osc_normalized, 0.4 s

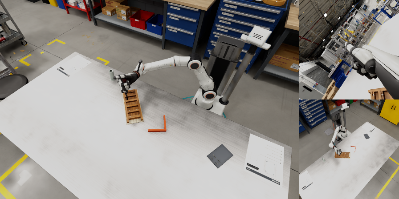R 585 -474 1005, 77 63 6, 63 -77 7, 0, tips 91 136 113, 31 53 86, 7 51 77, -17 52 68, -40 55 87. Base. Camera 1151 50 1847, -54 -32 -78, -51 86 0

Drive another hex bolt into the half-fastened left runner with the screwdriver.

[0.002, -0.001, -0.006, 0.000, 0.000, 0.000, 1.00, 0.000, 0.000, 0.000, 0.000, 0.000, 0.000, 0.000, 0.000, 0.000, 0.000, 0.000, 0.000, 0.000, 0.000, 0.000, 0.000, 0.000, 0.000]
